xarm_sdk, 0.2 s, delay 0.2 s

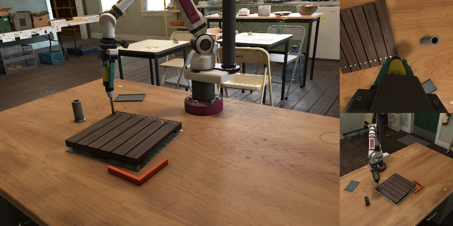R 321 -237 176, 17 -3 -99, -17 -99 0, 33. Camera 1049 673 506, -71 -59 -38, -62 78 -7
arm.set_servo_cartesian([321.3, -236.6, 175.5, 180.0, -9.9, -9.8])
arm.set_gripper_position(352)

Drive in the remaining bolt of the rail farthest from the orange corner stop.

arm.set_servo_cartesian([318.5, -219.2, 193.2, 180.2, -10.1, -9.9])
arm.set_gripper_position(0)
